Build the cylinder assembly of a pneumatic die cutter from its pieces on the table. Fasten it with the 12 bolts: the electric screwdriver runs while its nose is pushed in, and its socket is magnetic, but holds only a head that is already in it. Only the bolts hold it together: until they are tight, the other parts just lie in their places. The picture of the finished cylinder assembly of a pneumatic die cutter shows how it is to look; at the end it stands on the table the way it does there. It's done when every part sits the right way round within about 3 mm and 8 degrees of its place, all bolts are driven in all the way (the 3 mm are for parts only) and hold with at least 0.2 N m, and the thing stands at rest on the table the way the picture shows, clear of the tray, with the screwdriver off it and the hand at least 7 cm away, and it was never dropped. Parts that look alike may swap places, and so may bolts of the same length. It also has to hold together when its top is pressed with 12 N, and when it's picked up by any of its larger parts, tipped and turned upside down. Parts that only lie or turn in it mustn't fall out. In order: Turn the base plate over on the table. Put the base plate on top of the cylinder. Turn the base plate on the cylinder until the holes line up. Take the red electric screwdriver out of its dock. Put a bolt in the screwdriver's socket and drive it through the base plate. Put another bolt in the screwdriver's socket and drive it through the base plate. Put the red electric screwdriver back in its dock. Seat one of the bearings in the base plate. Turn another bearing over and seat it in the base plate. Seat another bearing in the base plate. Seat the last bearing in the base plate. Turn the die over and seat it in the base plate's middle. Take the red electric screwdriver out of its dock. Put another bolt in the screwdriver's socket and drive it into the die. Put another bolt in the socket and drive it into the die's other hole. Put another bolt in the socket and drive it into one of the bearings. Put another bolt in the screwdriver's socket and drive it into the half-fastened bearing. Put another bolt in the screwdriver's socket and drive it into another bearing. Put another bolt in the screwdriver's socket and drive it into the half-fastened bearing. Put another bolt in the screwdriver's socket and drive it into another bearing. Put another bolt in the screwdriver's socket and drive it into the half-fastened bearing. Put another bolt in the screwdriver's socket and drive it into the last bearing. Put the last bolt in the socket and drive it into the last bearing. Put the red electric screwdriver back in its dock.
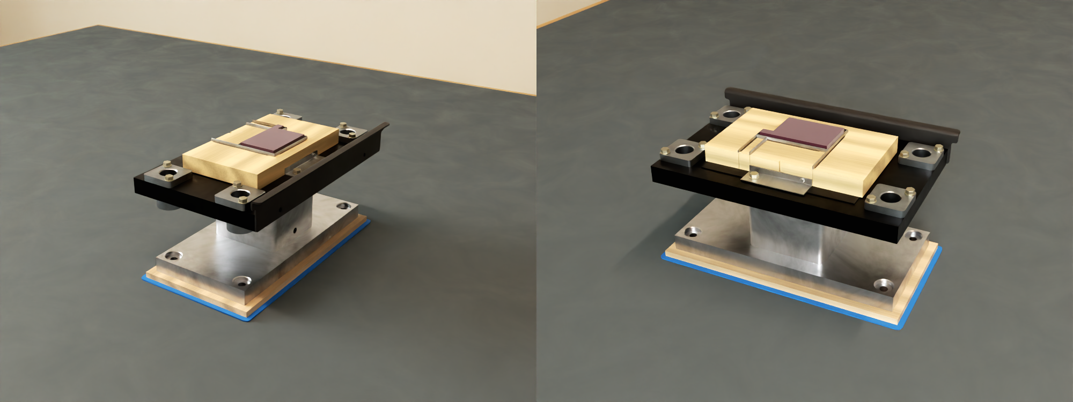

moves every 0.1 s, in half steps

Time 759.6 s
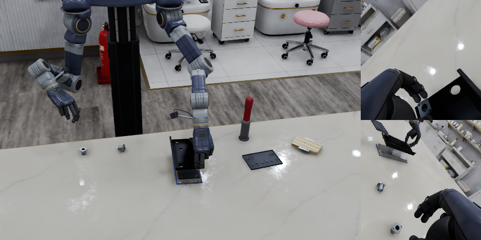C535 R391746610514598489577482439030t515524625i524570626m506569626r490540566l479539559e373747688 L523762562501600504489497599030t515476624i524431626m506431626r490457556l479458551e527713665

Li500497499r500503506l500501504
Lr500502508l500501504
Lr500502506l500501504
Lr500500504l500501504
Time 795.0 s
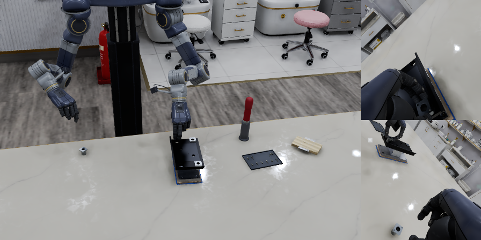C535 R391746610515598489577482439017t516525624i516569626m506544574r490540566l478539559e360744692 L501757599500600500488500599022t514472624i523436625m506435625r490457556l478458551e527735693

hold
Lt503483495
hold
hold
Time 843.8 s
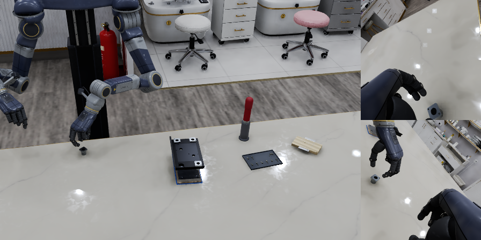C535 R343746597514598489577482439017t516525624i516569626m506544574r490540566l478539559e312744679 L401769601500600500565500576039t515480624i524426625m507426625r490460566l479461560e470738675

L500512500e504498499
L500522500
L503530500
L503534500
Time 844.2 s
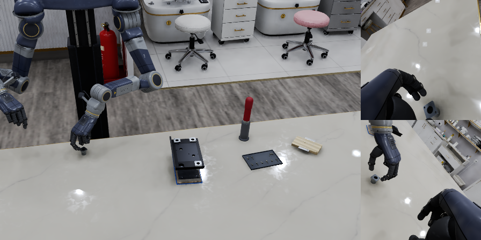C535 R343746597514598489577482439017t516525624i516569626m506544574r490540566l478539559e312744679 L401774601500600500565500576039t515480624i524426625m507426625r490460566l479461560e470738676

L500532500
L499524501
L499516501
L500510500
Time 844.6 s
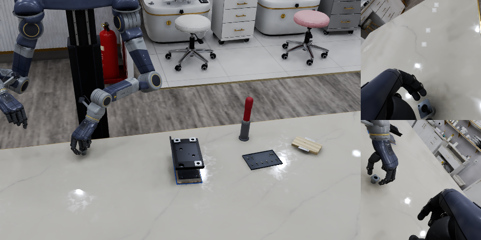C535 R343746597514598489577482439017t516525624i516569626m506544574r490540566l478539559e312744679 L401779600500600500565500576039t515480624i524426625m507426625r490460566l479461560e469739678

L501506501
hold
hold
L500500503
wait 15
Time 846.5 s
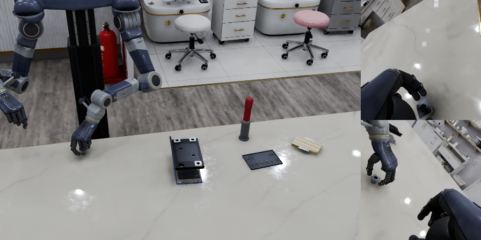C535 R343746597514598489577482439017t516525624i516569626m506544574r490540566l478539559e312744679 L401780600500600500565500576039t515480624i524426625m507426625r490460566l479461560e469739678

L501498501500502500500
L501496504t500499500i500501500m500501500
L501496504t500495500i500505500m500505500
Lt500495500
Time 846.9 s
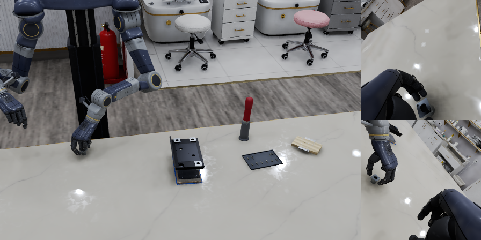C535 R343746597514598489577482439017t516525624i516569626m506544574r490540566l478539559e312744679 L401779601500600500566500575034t515478624i524429625m507429625r490460566l479461560e469739678

Lt500495500i500505500m500505500
L501498501t500496500i500505500m500505500
Lt500496500i500505500m500505500
Lt500496500i500505500m500505500
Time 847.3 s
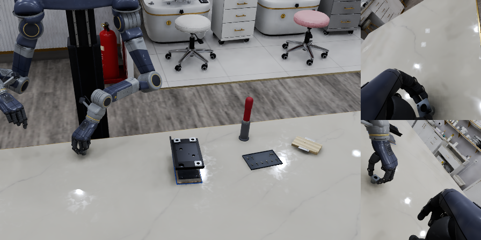C535 R343746597514598489577482439017t516525624i516569626m506544574r490540566l478539559e312744679 L401779600500600500566500575024t515474625i524435626m507435626r490460566l479461560e469739678

Lt500499500i500501500m500501500
Lt500492498i500503499m500503499r500500499l500500499
Lt501485496i499506498m499505497r500500497l500500497
Lt501482494i499508497m499508496
Lt501484495r500500497l501500497
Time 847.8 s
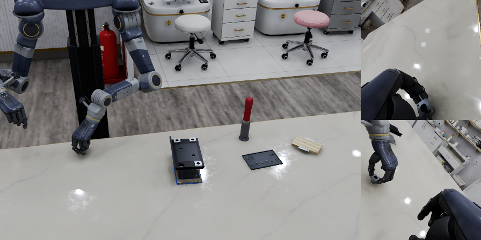C535 R343746597514598489577482439017t516525624i516569626m506544574r490540566l478539559e312744679 L401779600500600500566500575022t515472624i524435625m506435625r490460564l479461557e469739678

Lt501483495i499510497m500509497r500500497l501499498
Lr500500497l501499498
Lr500500497l500500498
Lr500500497l500500498
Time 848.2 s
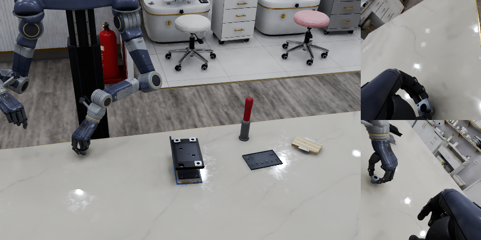C535 R343746597514598489577482439017t516525624i516569626m506544574r490540566l478539559e312744679 L401779600500600500566500575022t515472624i524436625m507435625r490460560l479460555e469739678

Lt502483495l500500498
Lr500499498l500499498
L501496501r500499498
L501492501l500499499
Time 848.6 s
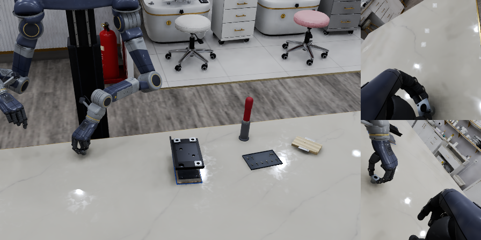C535 R343746597514598489577482439017t516525624i516569626m506544574r490540566l478539559e312744679 L401779600500600500566500575022t515472624i524436625m507435625r491459557l479459552e469739678

L500490503r499499499l500499499
hold
L500496500r499499499l500499499
Lr500499499
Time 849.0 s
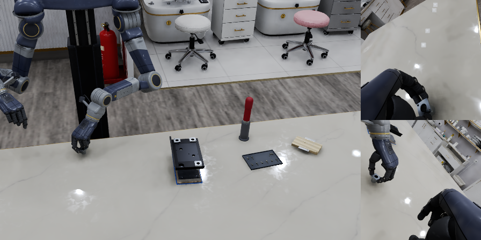C535 R343746597514598489577482439017t516525624i516569626m506544574r490540566l478539559e312744679 L401778600500600500566500575022t515472624i524436625m507435625r490458556l478458551e469739677

Lr500498499
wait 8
Lt503483495
hold
hold
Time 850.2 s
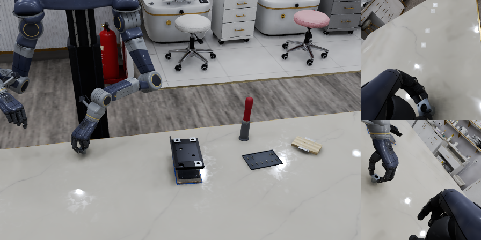C535 R343746597514598489577482439017t516525624i516569626m506544574r490540566l478539559e312744679 L401778600500600500566500575022t516472624i524436625m507436625r490457556l478458551e469739677

Lt501483495
hold
hold
hold
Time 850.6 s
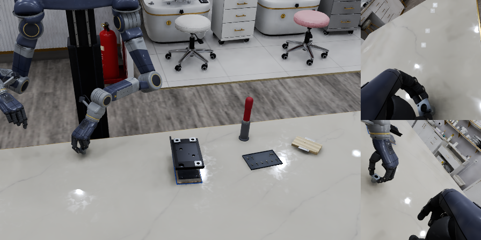C535 R343746597514598489577482439017t516525624i516569626m506544574r490540566l478539559e312744679 L401778600500600500566500575022t516472624i524436625m507436625r490457556l478458551e469739677

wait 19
Lt500483495
hold
hold
hold
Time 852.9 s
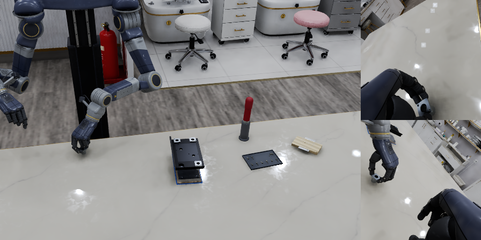C535 R343746597514598489577482439017t516525624i516569626m506544574r490540566l478539559e312744679 L401778600500600500566500575021t515472624i524436625m507436625r490457556l478458551e469739677

Lt502483495
hold
hold
hold
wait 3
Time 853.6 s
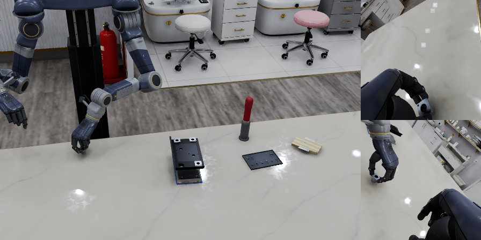C535 R343746597514598489577482439017t516525624i516569626m506544574r490540566l478539559e312744679 L401778600500600500566500575021t515472624i524436625m507436625r490457556l478458551e469739677

Li498509498
hold
hold
hold
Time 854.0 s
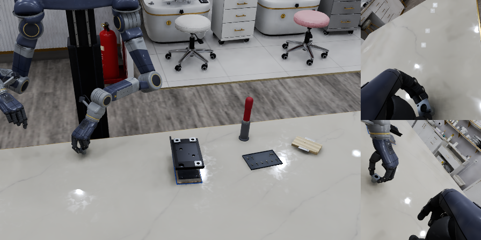C535 R343746597514598489577482439017t516525624i516569626m506544574r490540566l478539559e312744679 L401778600500600500566500575022t515472624i523436626m507436625r490457556l478458551e469739677

hold
hold
hold
hold
hold
hold
hold
hold
hold
hold
hold
hold
hold
hold
Li499510497
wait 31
L500496503
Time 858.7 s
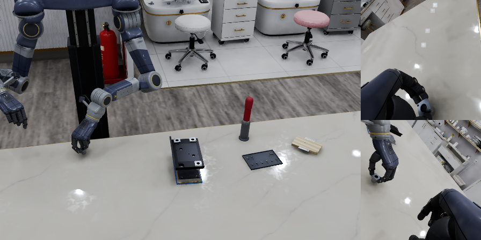C535 R343746597514598489577482439017t516525624i516569626m506544574r490540566l478539559e312744679 L401778600500600500566500575022t515472624i524436626m507436625r490457556l478458551e469739677

L500494503
L503488503
L507480501
L518476496501496499500
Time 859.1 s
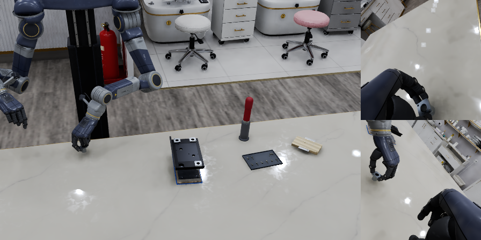C535 R343746597514598489577482439017t516525624i516569626m506544574r490540566l478539559e312744679 L402775600500600500566500576021t515472624i524436626m507436625r490457556l478458551e470739677

L535476490501492499500
L555476482500488500500
L574474475500484500500e524492507
L585476472499482499500
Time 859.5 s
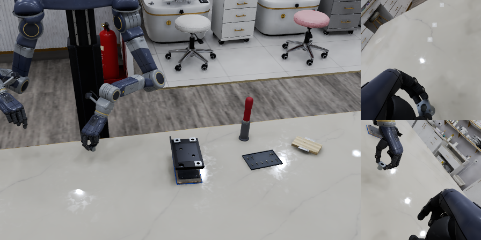C535 R343746597514598489577482439017t516525624i516569626m506544574r490540566l478539559e312744679 L415770595500600501557499582021t515472624i524436626m507436625r490457556l478458551e473737678

L588478472499480499500
L588478472500480500500
L592476468500480500500e527484499
L592476465499480499500
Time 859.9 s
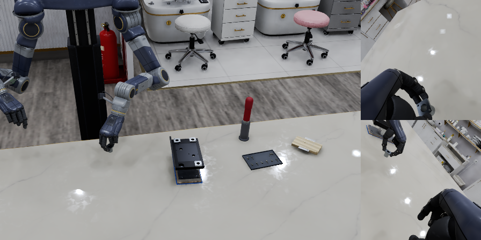C535 R343746597514598489577482439017t516525624i516569626m506544574r490540566l478539559e312744679 L435765588501600500544500590021t515472624i524436626m507436625r490457556l478458551e478735679

L588478463499480499500
L585480463499480499500
L589478462499480499500
L591478463499480499500e528472483
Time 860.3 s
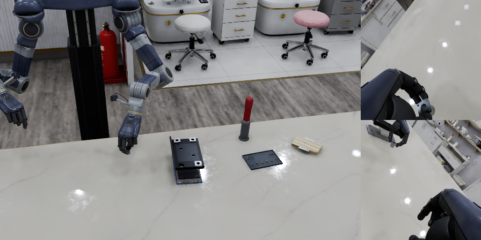C535 R343746597514598489577482439017t516525624i516569626m506544574r490540566l478539559e312744679 L454761580501600500530500595021t515472624i524436626m507436625r490457556l478458551e482731676

L589478468499480499500
L585478469499480499500
L581478470500480500500
L584478470501480499500
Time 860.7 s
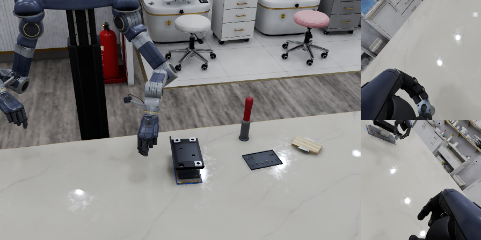C535 R343746597514598489577482439017t516525624i516569626m506544574r490540566l478539559e312744679 L473756572501600500516500599021t515472624i524436626m507436625r490457556l478458551e487726673

L592478468500480497500
L595476468499480499500
L591476472499480499500
L584480473499480499500e516462476
